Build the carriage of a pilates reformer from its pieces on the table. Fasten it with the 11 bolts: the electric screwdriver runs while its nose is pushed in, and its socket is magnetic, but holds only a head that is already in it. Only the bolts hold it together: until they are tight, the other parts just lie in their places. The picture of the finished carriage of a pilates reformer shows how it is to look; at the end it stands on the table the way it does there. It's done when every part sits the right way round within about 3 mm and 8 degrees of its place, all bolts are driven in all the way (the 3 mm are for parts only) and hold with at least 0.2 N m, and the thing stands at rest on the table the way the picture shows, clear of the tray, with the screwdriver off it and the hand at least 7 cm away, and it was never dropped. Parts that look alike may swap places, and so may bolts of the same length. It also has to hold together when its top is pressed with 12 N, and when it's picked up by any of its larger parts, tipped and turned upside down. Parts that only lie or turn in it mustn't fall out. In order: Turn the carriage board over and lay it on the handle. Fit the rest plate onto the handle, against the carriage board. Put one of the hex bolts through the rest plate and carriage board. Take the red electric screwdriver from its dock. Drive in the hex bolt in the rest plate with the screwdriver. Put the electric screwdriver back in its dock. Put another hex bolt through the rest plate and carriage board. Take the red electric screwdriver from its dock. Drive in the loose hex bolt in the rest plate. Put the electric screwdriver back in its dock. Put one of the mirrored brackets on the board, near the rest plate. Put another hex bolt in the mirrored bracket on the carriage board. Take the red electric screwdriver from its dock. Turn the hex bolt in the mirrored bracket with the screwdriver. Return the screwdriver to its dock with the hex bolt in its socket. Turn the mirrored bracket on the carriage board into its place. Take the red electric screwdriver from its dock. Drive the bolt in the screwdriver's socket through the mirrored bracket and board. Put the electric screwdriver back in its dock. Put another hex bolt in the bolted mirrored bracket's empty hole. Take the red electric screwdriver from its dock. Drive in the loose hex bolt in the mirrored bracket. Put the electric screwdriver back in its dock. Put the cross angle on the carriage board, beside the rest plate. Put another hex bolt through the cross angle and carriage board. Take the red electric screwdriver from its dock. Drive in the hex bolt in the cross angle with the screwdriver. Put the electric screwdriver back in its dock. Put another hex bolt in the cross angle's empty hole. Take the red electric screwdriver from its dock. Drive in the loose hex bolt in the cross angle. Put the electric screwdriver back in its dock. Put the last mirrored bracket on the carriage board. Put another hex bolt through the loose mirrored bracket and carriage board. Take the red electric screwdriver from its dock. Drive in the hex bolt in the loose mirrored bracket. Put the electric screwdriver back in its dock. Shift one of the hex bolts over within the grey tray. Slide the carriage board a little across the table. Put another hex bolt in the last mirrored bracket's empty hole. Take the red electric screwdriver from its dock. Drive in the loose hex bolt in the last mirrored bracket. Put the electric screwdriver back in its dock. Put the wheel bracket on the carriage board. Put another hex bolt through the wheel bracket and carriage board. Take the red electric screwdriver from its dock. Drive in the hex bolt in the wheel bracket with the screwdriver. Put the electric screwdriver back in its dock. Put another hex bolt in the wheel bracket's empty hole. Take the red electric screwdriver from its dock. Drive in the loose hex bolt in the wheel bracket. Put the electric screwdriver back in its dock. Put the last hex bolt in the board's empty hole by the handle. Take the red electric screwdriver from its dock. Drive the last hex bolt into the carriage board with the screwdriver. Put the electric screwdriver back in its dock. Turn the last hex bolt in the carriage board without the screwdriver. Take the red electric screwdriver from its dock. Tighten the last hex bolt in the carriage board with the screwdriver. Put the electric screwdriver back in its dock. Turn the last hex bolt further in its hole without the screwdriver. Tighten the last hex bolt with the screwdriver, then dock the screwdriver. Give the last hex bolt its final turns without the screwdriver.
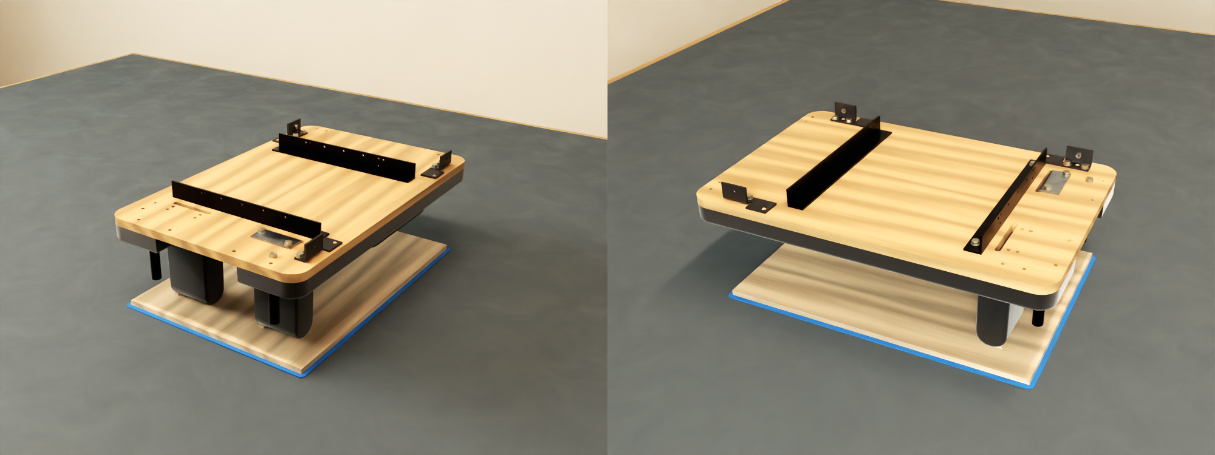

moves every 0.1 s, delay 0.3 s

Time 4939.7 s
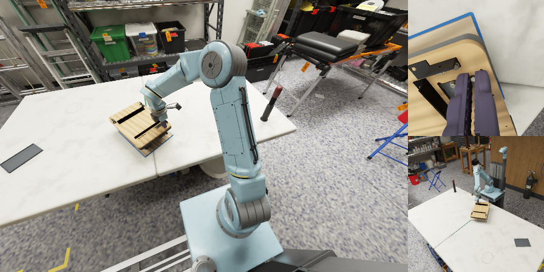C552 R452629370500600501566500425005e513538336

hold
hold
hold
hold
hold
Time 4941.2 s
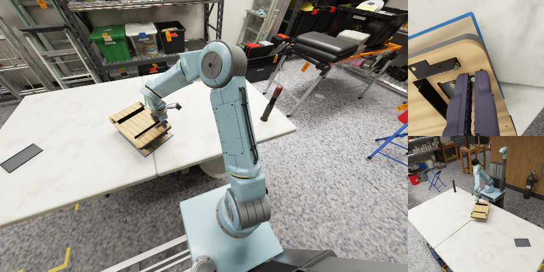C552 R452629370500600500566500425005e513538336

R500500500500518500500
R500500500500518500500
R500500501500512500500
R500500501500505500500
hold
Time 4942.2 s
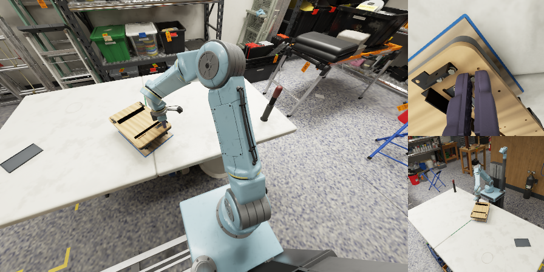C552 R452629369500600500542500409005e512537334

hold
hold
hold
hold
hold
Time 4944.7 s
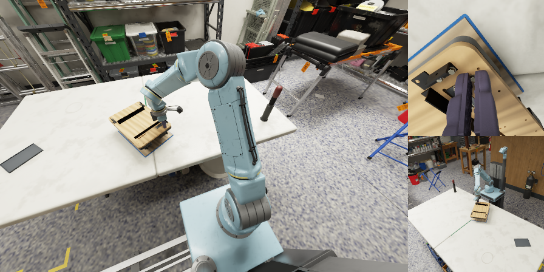C552 R452629369500600500542500409005e512537334

hold
hold
hold
hold
hold
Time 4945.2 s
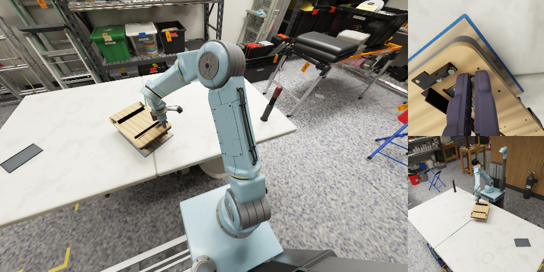C552 R452629369500600500542500409005e512537334

hold
hold
hold
hold
hold
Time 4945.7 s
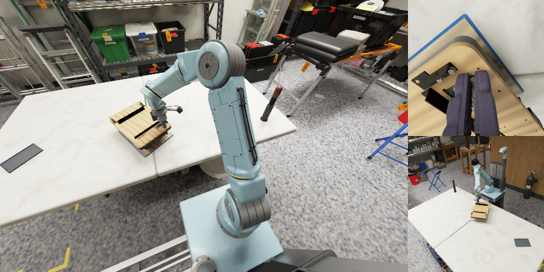C552 R452629369500600500542500409005e512537334

hold
hold
R500500501500502500500
R500500501500514500500
R500500500500527500500
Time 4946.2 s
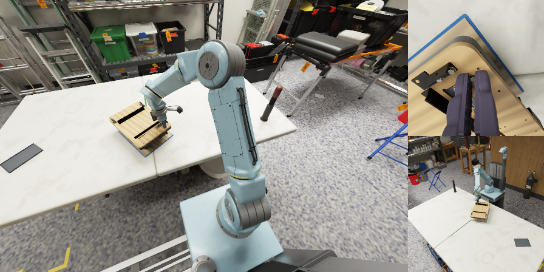C552 R452629369500600500543500409005e512537334

R500500501501533500500
R500500501501534500500
R500500501500534500500
R499500501500534500500
R499500501500534499500
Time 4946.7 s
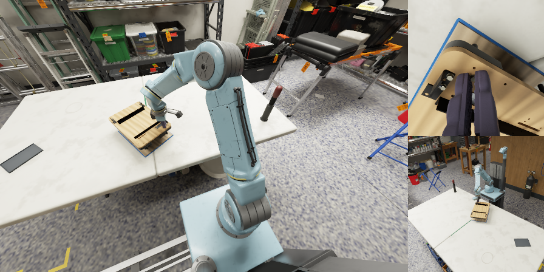C552 R451629369500600500503500400005e510536332

R499501501500535499500
R499501501500534500500e495501493
R500500501500534500500
R500500501500534500500
R500500501501531500500
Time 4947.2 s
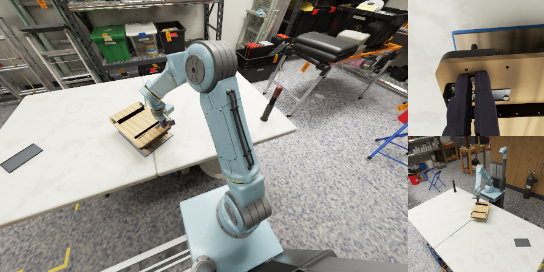C552 R451629369500600500441500419005e505534328

R500500501500520500500
hold
hold
hold
hold
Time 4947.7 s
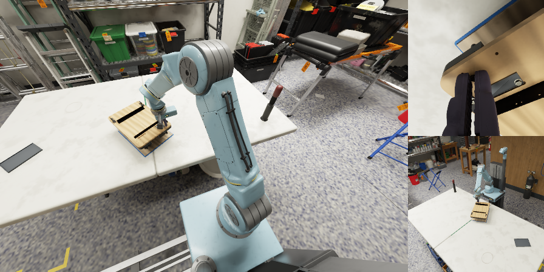C552 R451629369500600500409500458005e503534325

hold
hold
hold
hold
hold
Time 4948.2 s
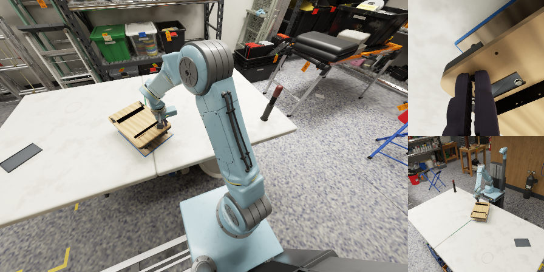C552 R451629369500600500409500458005e503534325

hold
hold
hold
hold
hold
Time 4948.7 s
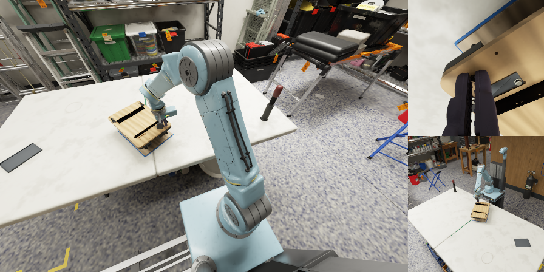C552 R451629369500600500409500458005e503534325

hold
hold
hold
hold
hold
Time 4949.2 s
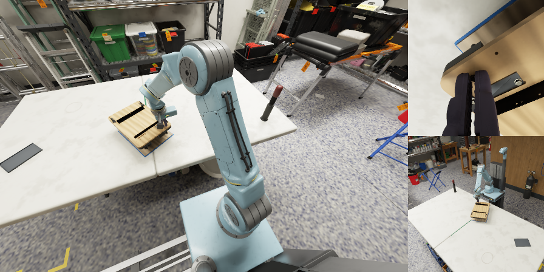C552 R451629369500600500409500458005e503534325

hold
hold
hold
hold
hold
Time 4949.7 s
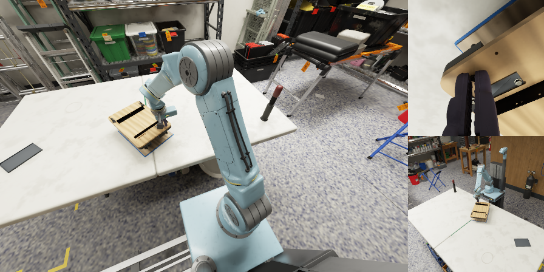C552 R451629369500600500409500458005e503534325

hold
hold
hold
hold
hold
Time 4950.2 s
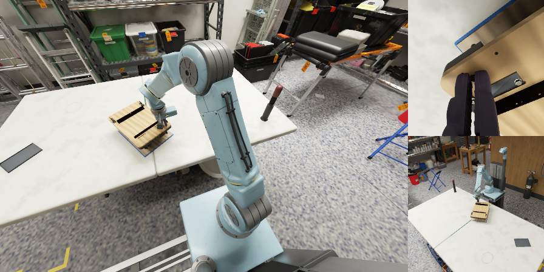C552 R451629369500600500409500458005e503534325

hold
R500500501500505500500
R500500500500513500500
R500500500500517500500
R500500500500517500500
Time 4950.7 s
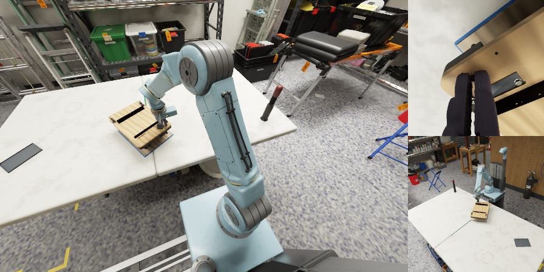C552 R451629369500600500409500459005e503534325

R500500500500518499500
R500500500500518499500
R499500500500518500500
R499500501500518500500
R499500501500518500500
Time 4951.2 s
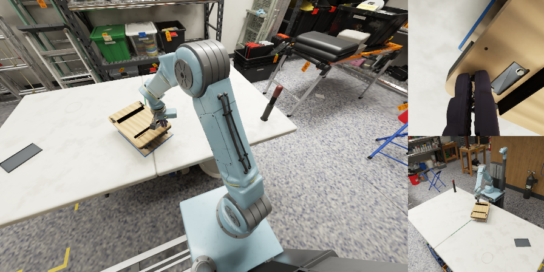C552 R451629369500600500400500490005e500533323

R499500501500517500500
R499500501500512501500
R499500501500505501500
hold
hold
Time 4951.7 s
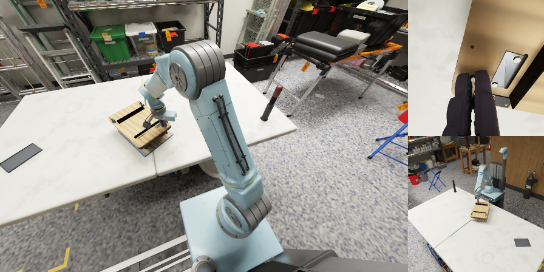C552 R450629370500600500403500523005e498533321

hold
hold
hold
hold
hold
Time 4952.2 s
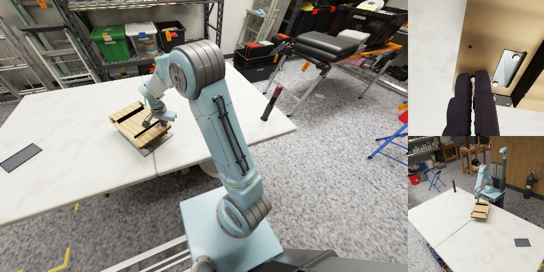C552 R450629370500600500403500526005e498533321

hold
hold
hold
hold
hold
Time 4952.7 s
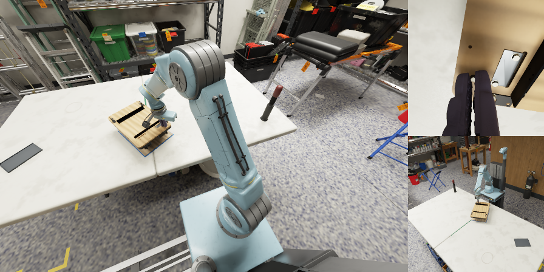C552 R450629370500600500403500526005e498533321

hold
hold
hold
hold
hold
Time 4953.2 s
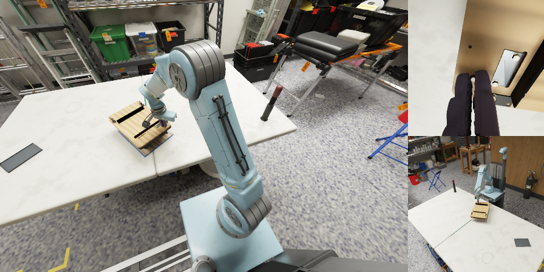C552 R450629370500600500403500526005e498533321

hold
hold
hold
hold
hold
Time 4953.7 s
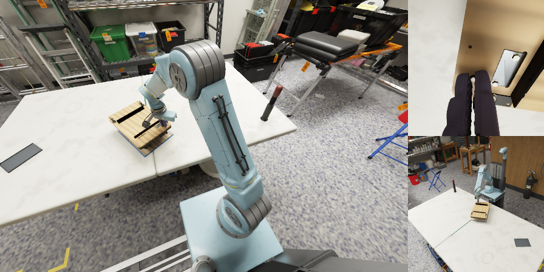C552 R450629370500600500403500526005e498533321

hold
hold
hold
hold
hold
